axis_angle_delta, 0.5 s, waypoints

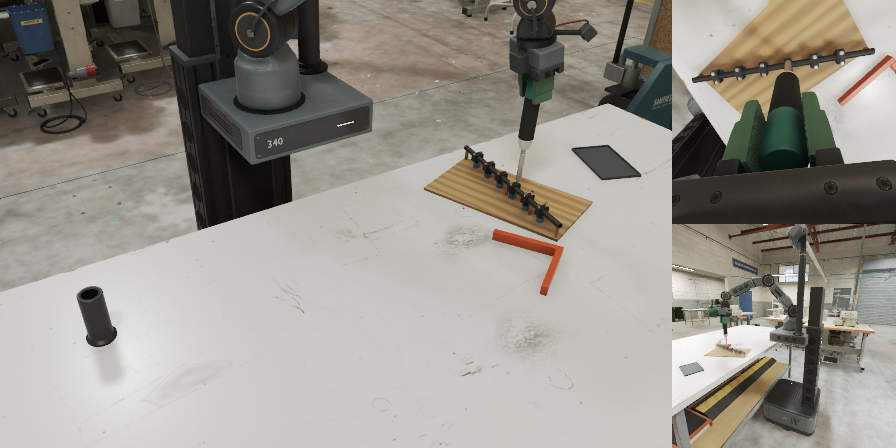R 471 372 248, 3 19 -98, 99 -15 0, 30. Base. Camera 1267 -544 732, -71 42 -57, 51 86 -1

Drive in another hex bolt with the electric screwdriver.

position: 0.0 0.0 -0.1; gripper: 0.0
